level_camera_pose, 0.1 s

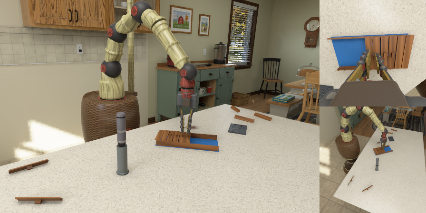R 134 397 1030, 0 100 0, -98 0 18, 14. Base. Camera 474, 0 27 96, 100 -2 0
R534599507500600500402500518014 B500500500

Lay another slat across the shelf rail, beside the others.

R522596503500600500403500523028
